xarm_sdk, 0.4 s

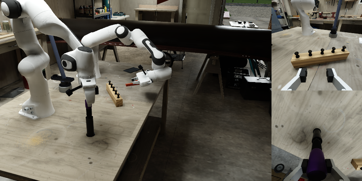R 467 -487 963, 0 0 -100, -58 82 0, 34. L 553 34 898, -89 -42 -19, -43 90 0, 40. Camera 1007 -1458 1511, -26 88 -40, 96 29 2
right.set_servo_cartesian([466.6, -487.5, 962.8, -179.9, -0.3, -144.8])
right.set_gripper_position(362)
left.set_servo_cartesian([552.7, 34.1, 897.8, -179.4, -79.0, -155.3])
left.set_gripper_position(425)

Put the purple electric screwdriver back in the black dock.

right.set_servo_cartesian([465.7, -486.2, 958.4, -179.8, -0.2, -144.8])
right.set_gripper_position(261)
left.set_servo_cartesian([552.6, 34.0, 897.9, -179.8, -79.0, -154.8])
